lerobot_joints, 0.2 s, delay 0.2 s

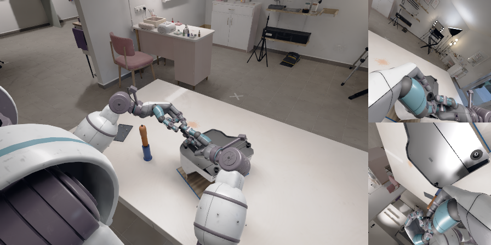R joints 13 21 -3 116 89 -78 116, 539 -61 318, 9 93 35, 17 33 -93, 0, tips 21 44 153, 24 72 155, 8 56 81. L joints 17 13 -12 127 50 -71 62, 544 -29 329, -8 -93 -36, -98 1 21, 20, tips 21 -30 153, 23 -86 155, 8 -54 92. Torso joints 561. Base. Camera 16 -441 884, 63 46 -63, 58 -81 -1
{"right_j1.pos": 13.0, "right_j2.pos": 20.7, "right_j3.pos": -2.6, "right_j4.pos": 116.4, "right_j5.pos": 88.7, "right_j6.pos": -78.1, "right_j7.pos": 116.3, "right_grip.pos": 0, "right_thumb_x.pos": 21.4, "right_thumb_y.pos": 43.8, "right_thumb_z.pos": 153.2, "right_index_x.pos": 24.0, "right_index_y.pos": 72.3, "right_index_z.pos": 154.9, "right_middle_x.pos": 8.4, "right_middle_y.pos": 55.5, "right_middle_z.pos": 80.6, "left_j1.pos": 16.7, "left_j2.pos": 13.5, "left_j3.pos": -12.0, "left_j4.pos": 126.7, "left_j5.pos": 49.9, "left_j6.pos": -71.3, "left_j7.pos": 61.6, "left_grip.pos": 17, "left_thumb_x.pos": 21.0, "left_thumb_y.pos": -29.8, "left_thumb_z.pos": 153.4, "left_index_x.pos": 22.5, "left_index_y.pos": -86.3, "left_index_z.pos": 154.8, "left_middle_x.pos": 8.1, "left_middle_y.pos": -54.3, "left_middle_z.pos": 92.5, "t1.pos": 560.5, "forward.pos": 0.0, "left.pos": 0.0, "turn_left.pos": 0.0}

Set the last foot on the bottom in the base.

{"right_j1.pos": 13.0, "right_j2.pos": 20.7, "right_j3.pos": -2.6, "right_j4.pos": 116.4, "right_j5.pos": 88.7, "right_j6.pos": -78.1, "right_j7.pos": 116.3, "right_grip.pos": 0, "right_thumb_x.pos": 22.4, "right_thumb_y.pos": 48.2, "right_thumb_z.pos": 151.8, "right_index_x.pos": 24.9, "right_index_y.pos": 67.8, "right_index_z.pos": 153.4, "right_middle_x.pos": 8.4, "right_middle_y.pos": 54.7, "right_middle_z.pos": 80.6, "left_j1.pos": 16.7, "left_j2.pos": 13.4, "left_j3.pos": -12.0, "left_j4.pos": 126.7, "left_j5.pos": 49.8, "left_j6.pos": -71.4, "left_j7.pos": 61.6, "left_grip.pos": 9, "left_thumb_x.pos": 21.0, "left_thumb_y.pos": -36.8, "left_thumb_z.pos": 153.4, "left_index_x.pos": 22.5, "left_index_y.pos": -81.3, "left_index_z.pos": 154.8, "left_middle_x.pos": 8.0, "left_middle_y.pos": -54.2, "left_middle_z.pos": 92.5, "t1.pos": 560.5, "forward.pos": 0.0, "left.pos": -0.1, "turn_left.pos": 0.0}
